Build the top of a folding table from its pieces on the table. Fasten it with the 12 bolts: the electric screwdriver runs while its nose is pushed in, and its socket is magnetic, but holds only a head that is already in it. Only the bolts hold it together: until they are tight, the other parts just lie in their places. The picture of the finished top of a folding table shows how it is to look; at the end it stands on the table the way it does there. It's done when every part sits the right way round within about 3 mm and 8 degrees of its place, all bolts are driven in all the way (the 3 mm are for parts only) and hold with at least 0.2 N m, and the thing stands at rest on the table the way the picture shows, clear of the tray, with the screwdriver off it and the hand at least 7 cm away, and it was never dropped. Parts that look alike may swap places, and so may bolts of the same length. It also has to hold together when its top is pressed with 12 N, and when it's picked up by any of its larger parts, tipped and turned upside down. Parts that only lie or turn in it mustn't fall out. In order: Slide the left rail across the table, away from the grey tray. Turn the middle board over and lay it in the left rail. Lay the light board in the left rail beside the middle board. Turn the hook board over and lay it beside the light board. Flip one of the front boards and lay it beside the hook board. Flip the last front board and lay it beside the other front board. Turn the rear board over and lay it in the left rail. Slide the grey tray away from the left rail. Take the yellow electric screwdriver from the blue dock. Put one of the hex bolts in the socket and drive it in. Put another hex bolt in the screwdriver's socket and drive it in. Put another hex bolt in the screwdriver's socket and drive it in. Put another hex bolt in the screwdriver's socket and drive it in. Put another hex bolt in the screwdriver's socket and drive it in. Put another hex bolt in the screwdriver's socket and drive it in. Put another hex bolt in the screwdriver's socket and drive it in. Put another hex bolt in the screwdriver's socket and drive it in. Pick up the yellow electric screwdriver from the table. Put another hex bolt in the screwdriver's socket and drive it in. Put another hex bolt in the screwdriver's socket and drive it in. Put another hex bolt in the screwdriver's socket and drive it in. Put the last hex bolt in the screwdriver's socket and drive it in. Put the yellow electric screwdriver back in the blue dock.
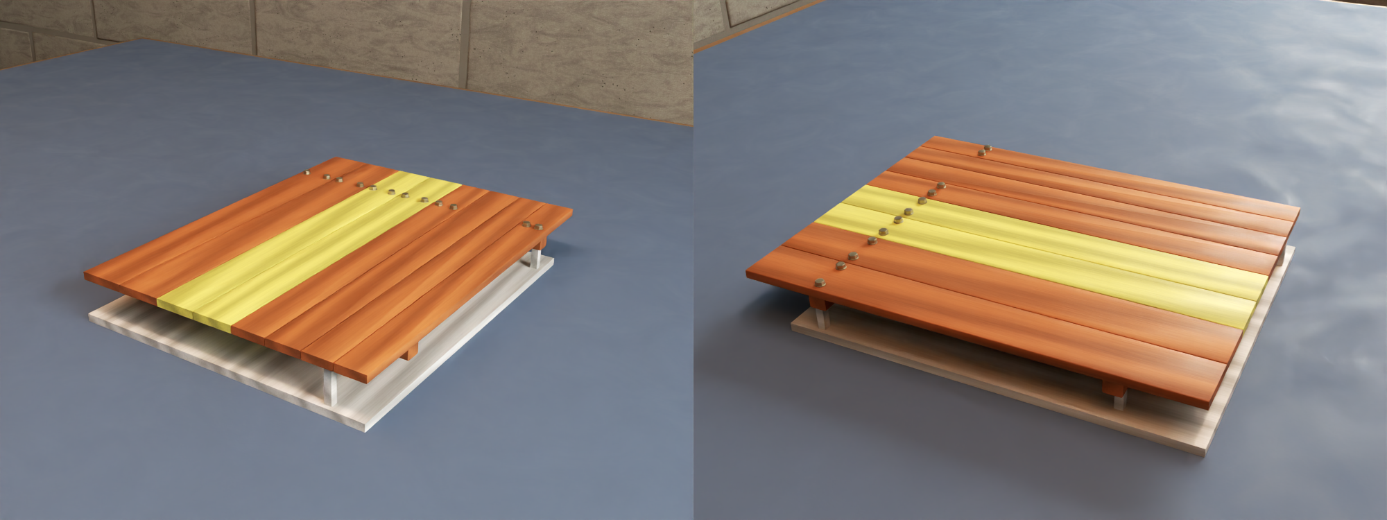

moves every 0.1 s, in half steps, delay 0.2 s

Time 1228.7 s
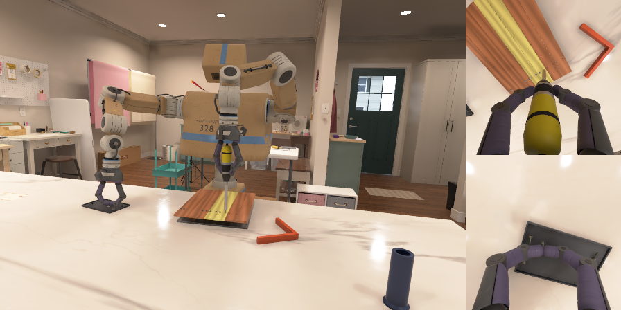C510 R390594503498600491401499515000t500493629i500506630e372495551 L492549475501600501577500437025t500522645i500480646e538464511

hold
L502498504
Rt500502500 L502498502
hold
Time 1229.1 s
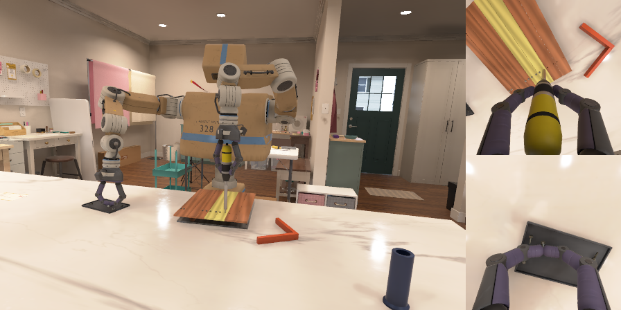C510 R390594503498600491401499515000t500493629i500506630e372495551 L492549475501600501577500437025t500521645i500480646e539470507

L504496502
Rt500502499
L504496504
hold
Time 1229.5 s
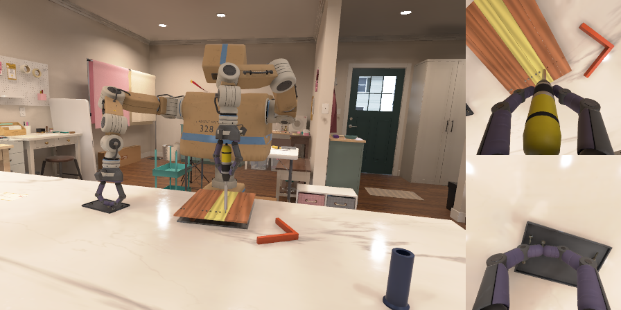C510 R390594503498600491401499515000t500492630i500506630e372495551 L492549475501600501578500437025t500521645i500480646e539470507

Ri500496497 L504496506
hold
L502496504
L500496504
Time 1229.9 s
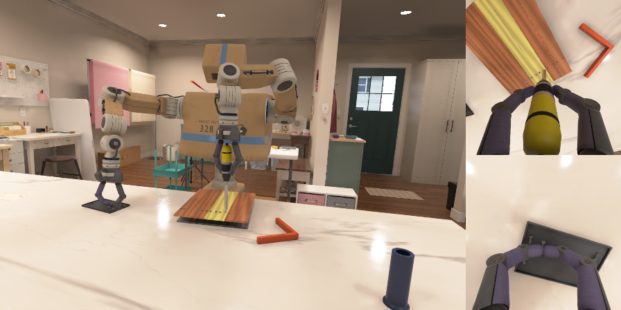C510 R390594503498600491401499515000t500492630i500506629e372495551 L492549475501600501577500437025t500521645i500480646e539470507

L500498502
hold
L502496500
hold
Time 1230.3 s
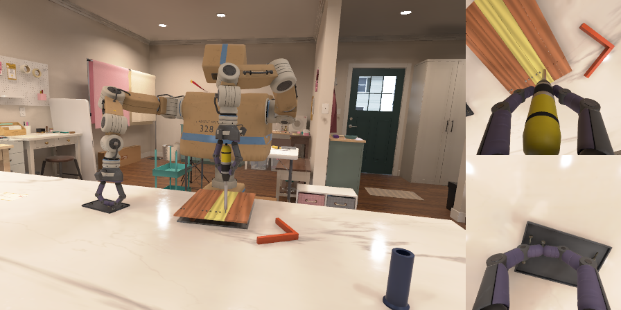C510 R390594503498600491401499515000t500492630i500506629e372495551 L491549475501600501577500437025t500521645i500480646e539470507

Rt500503498i500496498 L504498502
L504498502
L506496502
L506496504
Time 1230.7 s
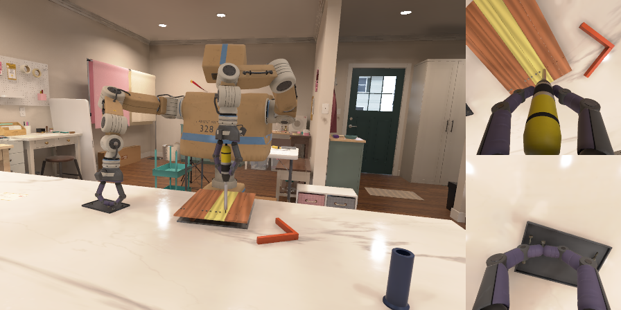C510 R390594503498600491401499515000t500492630i500506629e372495551 L491550475501600501578500437025t500521645i500480646e539471507

hold
L504498506
hold
L502496506
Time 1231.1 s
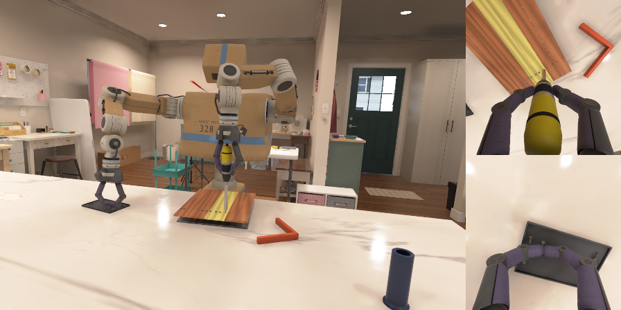C510 R390594503498600491401499515000t500492630i500506629e372495551 L492550475501600501577500437025t500521645i500480646e539471507

L500496506
L500496504
L500498502
L500498500
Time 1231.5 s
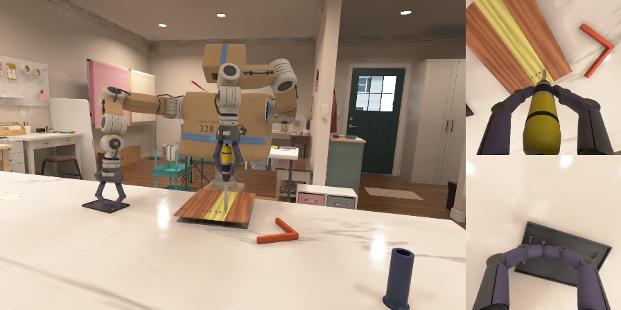C510 R390594503498600491401499515000t500492630i500506629e372495551 L492550476501600501577500437025t500521645i500480646e539471507

hold
hold
L506498504
Ri500497498
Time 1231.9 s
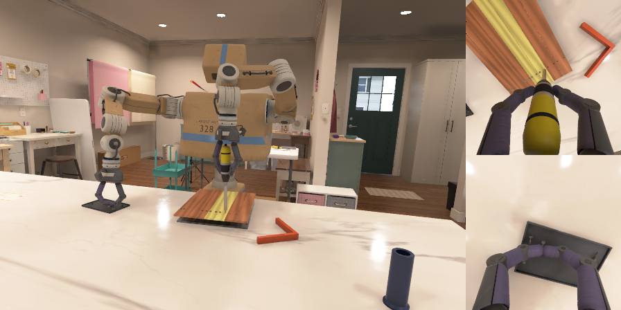C510 R390594503498600491401499515000t500492630i500506629e372495551 L491550475501600501577500437025t500521645i500480646e539471507

hold
Rt500503497
hold
hold
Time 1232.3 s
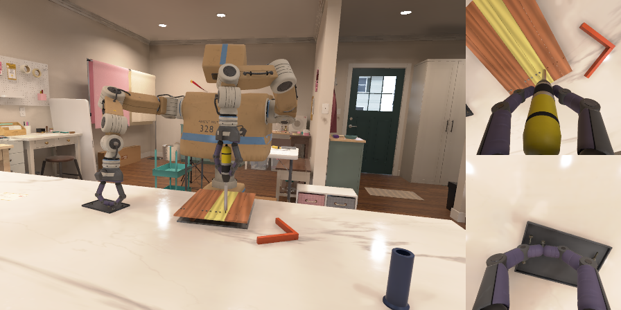C510 R390594503498600491401499515000t500492630i500506629e372495551 L492550475501600501577500437025t500521645i500480646e539471507

Le495532486
Ri500496498 L504498502
Rt500502499 L504504504
L502504504e494500502
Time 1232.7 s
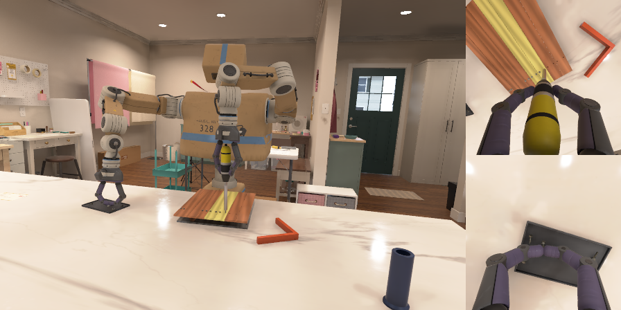C510 R390594503498600491401499515000t500493629i500507630e372495551 L491550475501600501578500437025t500521645i500480646e539473506

L502502504
L504502504
L502504504e496498502
L502506504
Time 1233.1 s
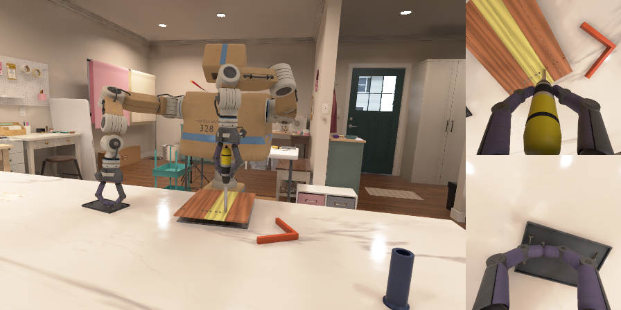C510 R390594503498600491401499515000t500493629i500507630e372495551 L492551475501600501577500437025t500521645i500480646e539475505

L504508502e496498502
L504508502
L504506502i500533484
L504508504e496500502
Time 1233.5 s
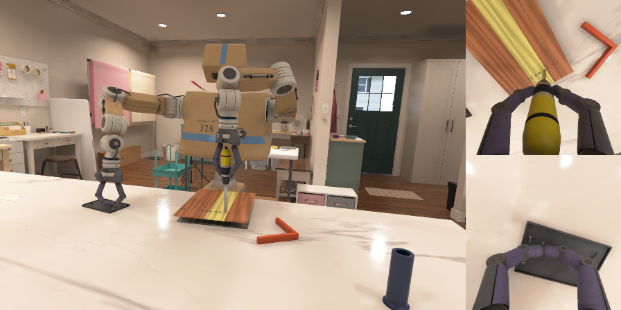C510 R390594503498600491401499515000t500493629i500507630e372495551 L491552475501600501578500437025t500521645i500480646e539473505

hold
hold
Le494498502
hold
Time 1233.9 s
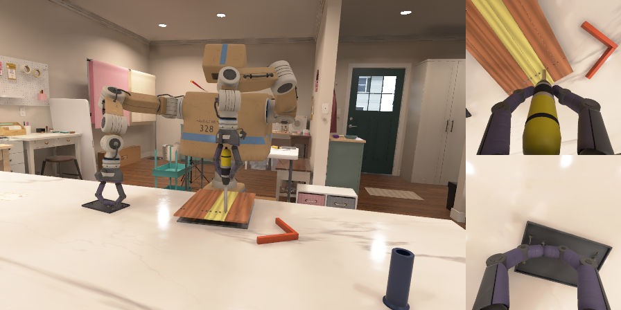C510 R390594503498600491401499515000t500493629i500507630e372495551 L492553475501600501578500437025t500521645i500480646e539472506

Le494496502
L504506502
hold
hold
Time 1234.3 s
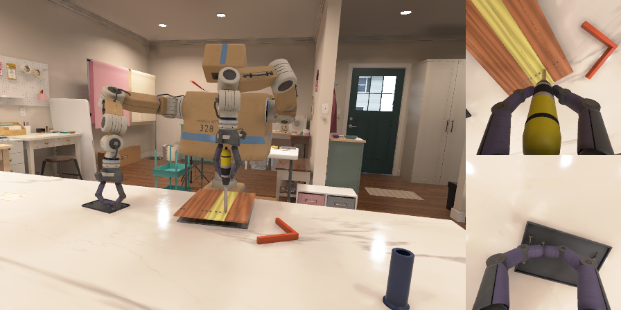C510 R390594503498600491401499515000t500493629i500507630e372495551 L492553475501600501578500437025t500521645i500480646e539471507

hold
hold
L504506504
hold
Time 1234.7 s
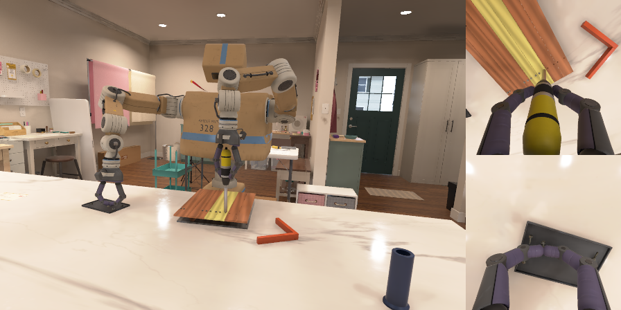C510 R390594503498600491401499515000t500493629i500507630e372495551 L492553475501600501578500437025t500521645i500480646e539470507

hold
hold
hold
L502506502
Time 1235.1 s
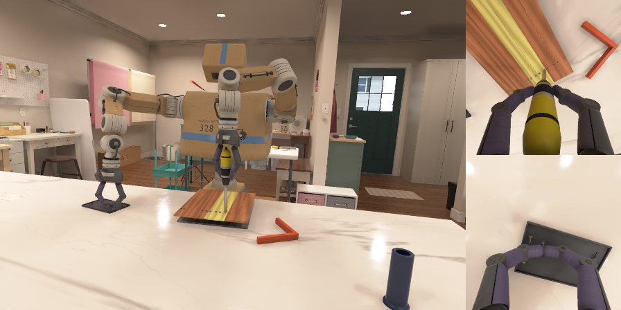C510 R390594503498600491401499515000t500493629i500507630e372495551 L492553475501600501578500437025t500521645i500480646e539471507

hold
L504506504
hold
L504506504
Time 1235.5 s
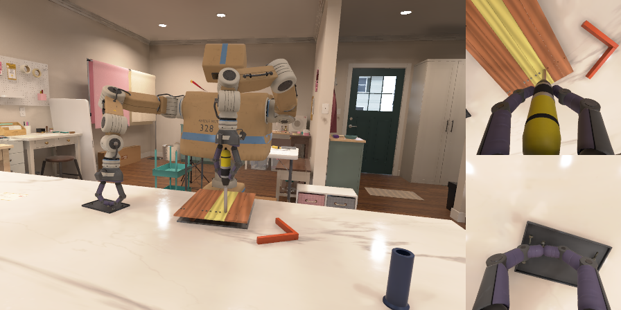C510 R390594503498600491401499515000t500493629i500507630e372495551 L491553475501600501578500437025t500521645i500480646e539471507

hold
hold
L504506502
hold
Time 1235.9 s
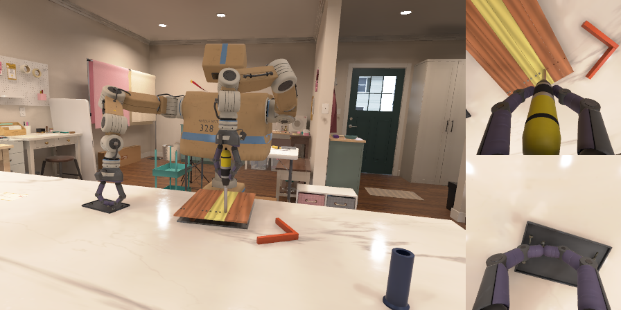C510 R390594503498600491401499515000t500493629i500507630e372495551 L491553475501600501578500437025t500521645i500480646e539471507

hold
L504506504
hold
hold
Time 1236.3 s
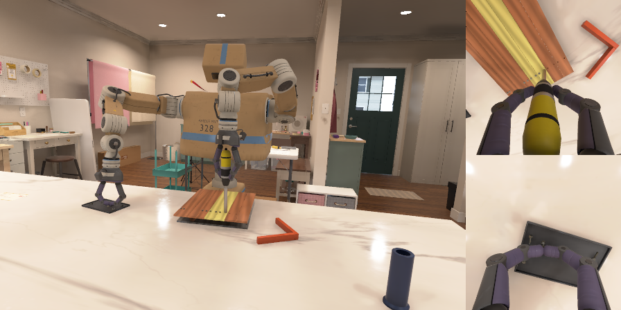C510 R390594503498600491401499515000t500493629i500507630e372495551 L491553475501600501578500437025t500521645i500480646e539471507

hold
hold
hold
hold
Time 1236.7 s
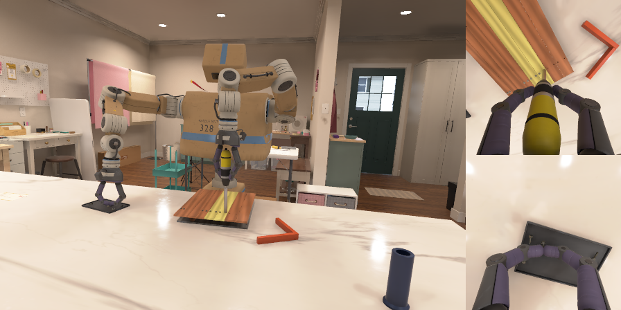C510 R390594503498600491401499515000t500493629i500507630e372495551 L491553475501600501578500437025t500521645i500480646e539471507

hold
hold
hold
hold
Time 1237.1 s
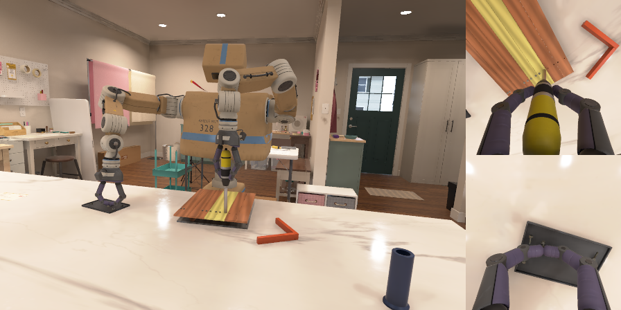C510 R390594503498600491401499515000t500493629i500507630e372495551 L491553475501600501578500437025t500521645i500480646e539471507

hold
L502506502
Lt500483493
Ri500495497 Lt500488495i500518491
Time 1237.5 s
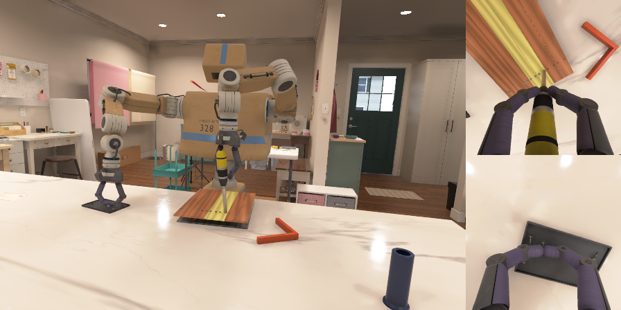C510 R390594503498600491401499515000t500493629i500507630e372495551 L492554475501600501578500437000t500508640i500497640e539471507

L504498504
Lt500487495
L502498502t500486494i500519489
Li500520489
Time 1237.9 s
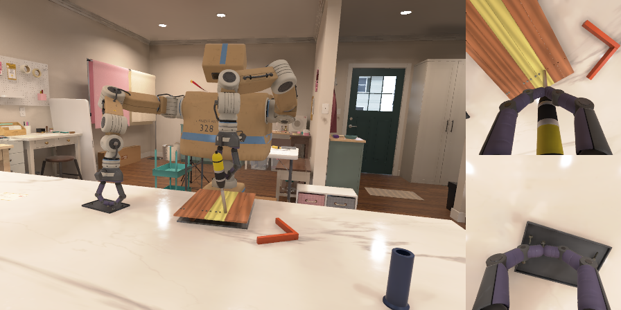C510 R390594503498600491401499515000t500493629i500507630e372495551 L491555475501600501578500437000t500508641i500497641e539471506

Lt500485493i500521488
hold
Li500522487
Lt500484492i500523487
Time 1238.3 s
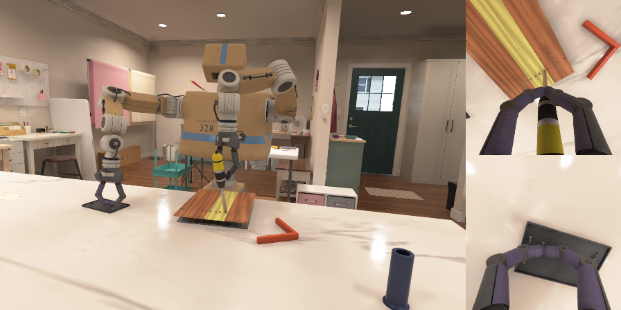C510 R390594503498600491401499515000t500493629i500507630e372495551 L491555475501600501577500437000t500507642i500497642e539472506

hold
hold
Lt500483491i500524485
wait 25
Rt500502500
hold
hold
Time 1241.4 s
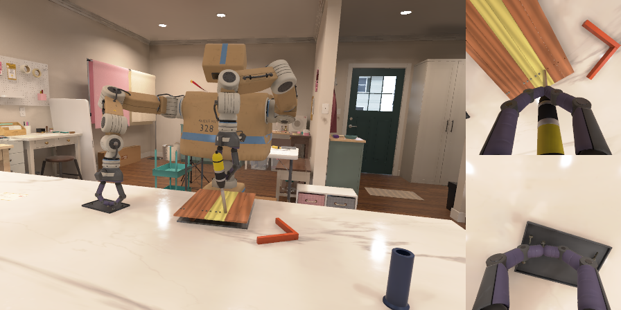C510 R390594503498600491401499515000t500493629i500507630e372495551 L491555475501600501577500437000t500507643i500497643e539472506

hold
Rt500502499
hold
hold
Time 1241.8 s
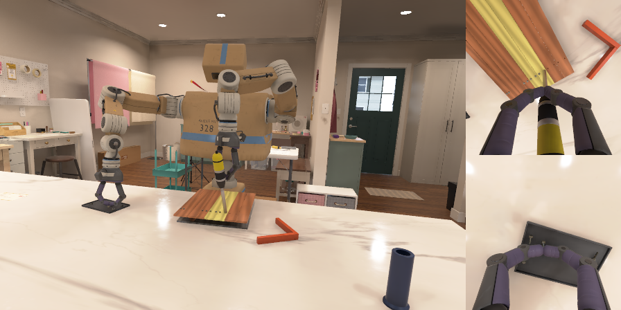C510 R390594503498600491401499515000t500493630i500506630e372495551 L491555475501600501577500437000t500507643i500497643e539472506

Rt500502498
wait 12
Rt500503498
Ri500496498
hold
hold
hold
hold
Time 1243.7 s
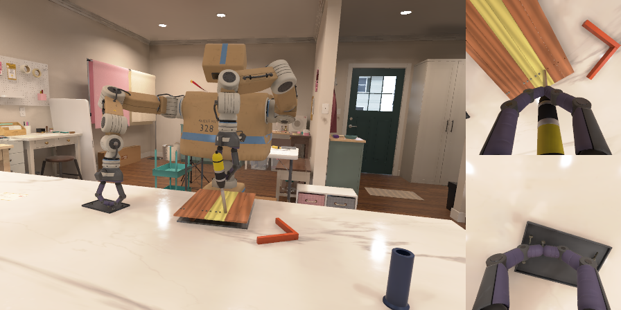C510 R390594503498600491401499515000t500492630i500506630e372495551 L491555475501600501577500437000t500507643i500497643e539472506

hold
hold
hold
hold
hold
hold
hold
hold
hold
hold
hold
hold
Ri500497498
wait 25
Ri500497499
hold
hold
hold
Rt500503498i500496498
hold
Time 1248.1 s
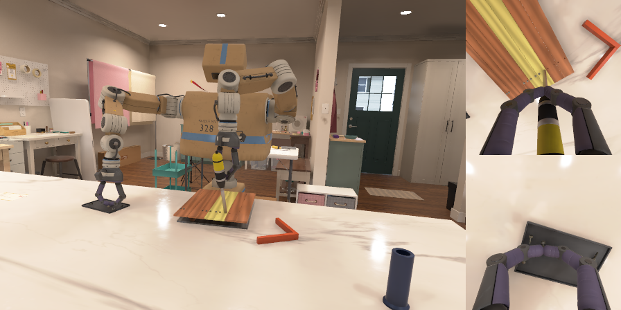C510 R390594503498600491401499515000t500493629i500507630e372495551 L491555475501600501577500437000t500507643i500497643e539472506

hold
hold
hold
hold
hold
hold
hold
hold
hold
hold
hold
hold
Ri500495497
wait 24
R502494502 L504496504t500488494i500518490
R502488502 Lt500507501i500496500
R502480502 L504494504t500526503i500471504
R502474502 L504492506t500526503i500465504
R502468502 L504490506t500525501i500469503
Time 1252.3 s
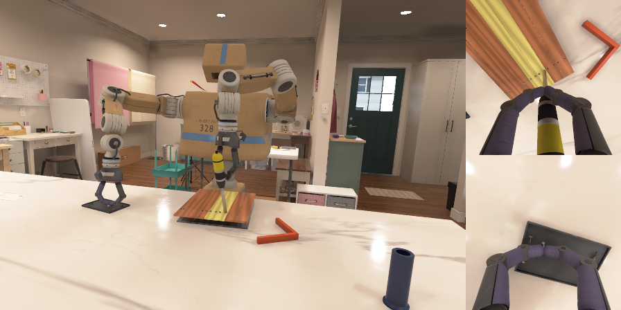C510 R390593503498600491401499515000t500493629i500507630e372494552 L491554475501600501577500437000t500508644i500496643e539471506

R502464502 L504490506t500513500
R502464502 L504490506
R502470502t500503499 L506490506
R502476502 L506490504
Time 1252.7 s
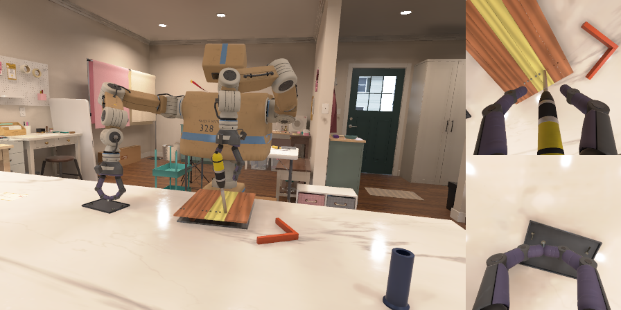C510 R390587503498600490401499515000t500493629i500507630e372491553 L492553476501600501577500437059t500538646i500463647e540470507

R502484502 L504492504i500499500
L502494504
hold
L502496504
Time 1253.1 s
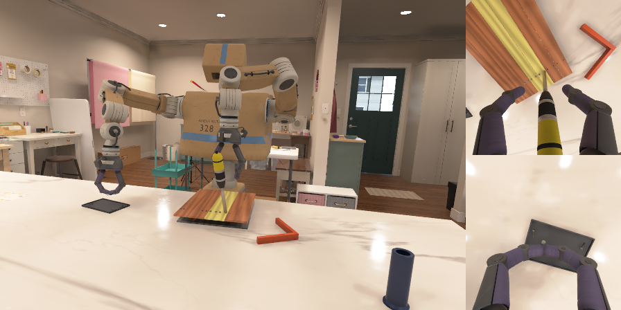C510 R390583503498600491401499515000t500493630i500507630e371488554 L492551476501600501577500437063t500540646i500461647e540469507

R502496502
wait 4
L504498502
L508498503 B500500499
L512498503500498500500 B500499496
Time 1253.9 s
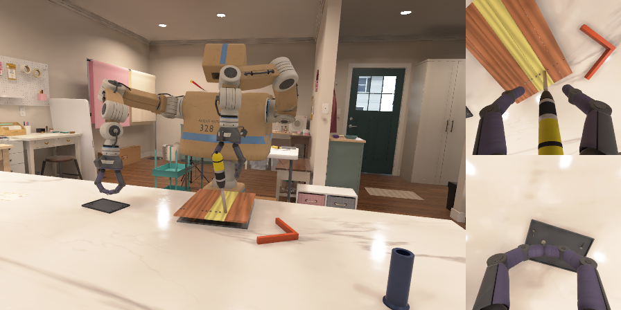C510 R390583503498600491401499515000t500493630i500507630e371488553 L492551476501600501577500437063t500540646i500460647e540469507

L516498503500496500500 B501498494
L520498502500496500500 B501498492
Ri500494496 L524498502500496500500 B501498490
L530498504500496500500 B501497488
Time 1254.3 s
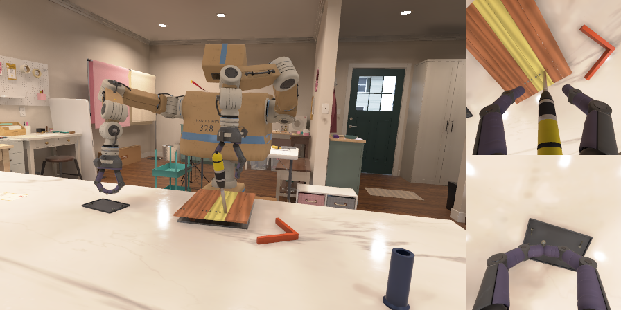C510 R388583504497600491401499516000t500493630i500507630e371488555 L493551476501600501578500437063t500540646i500460647e541469506

L535498505500494500500 B501496486
Ri500495496 L538498505500494500500 B501495484
L540496505500492500500 B501495482
L542496505500492500500 B501495481
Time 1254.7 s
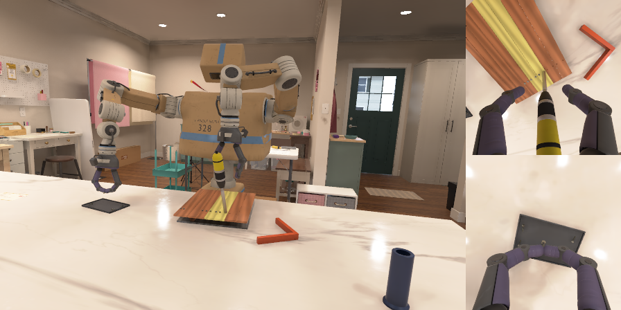C510 R384583507497600491402499519000t500493630i500507630e368488559 L493551476501600501578500437063t500540646i500460647e543469503

Ri500494496 L546498503500492500500 B502495480
L548498504500492500500 B502495479
L552498504500492500500 B502494477
Rt500502499 L555498506500490500500 B502493476
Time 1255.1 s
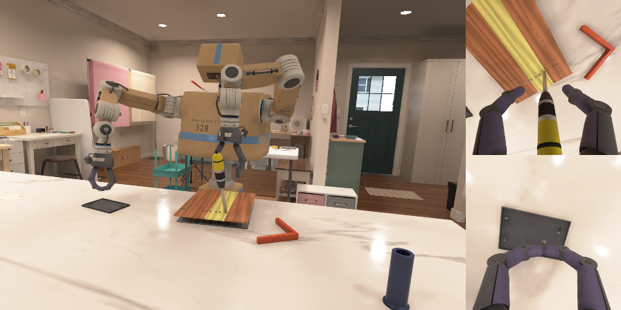C510 R378583513497600491403499524000t500493630i500507630e364488566 L493551476501600501578500437063t500540646i500460647e545468499

L553498506502490498500 B501494477
L552498504502490498500 B501494477
L557498506500490500500e546498503 B502493475
L555498506500490500500 B502493476
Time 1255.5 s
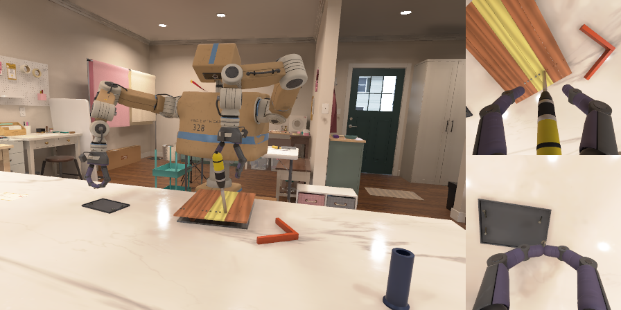C510 R369583522496600491405499531000t500493630i500507630e359488575 L493551476501600501578500437063t500540646i500460647e546469494

L552498504500490500500 B502494476
L550496504500492500500 B502494477
L552496504500492500500 B502494477
L548498504502492498500 B502494478
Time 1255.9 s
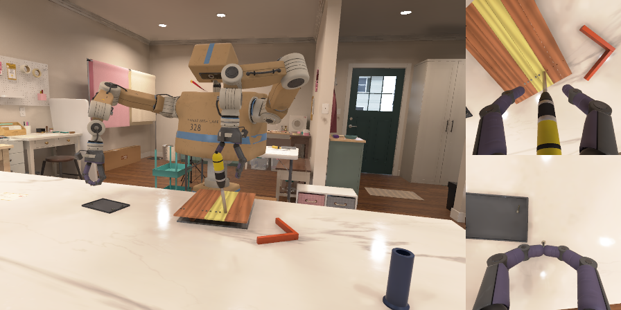C510 R361583531496600492408499538000t500493630i500507630e355488584 L493551476501600501578500437063t500540646i500460647e547469491

L544498505502492498500 B501495480
L542498505500492500500 B501495481
L540498505500492500500 B501495483
L534498503500494500500 B501496484
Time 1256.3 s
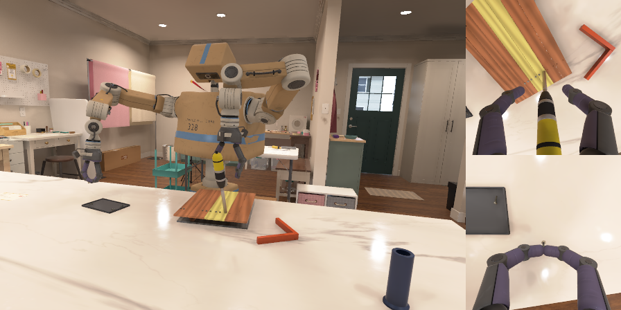C510 R355583538495600492410499543000t500493630i500507630e352488593 L493551476501600501578500437063t500540646i500460647e547470488

L530498504500494500500 B501497486
L528498502 B501497488
L522498502500496498500 B501497490
L518498503 B501498492
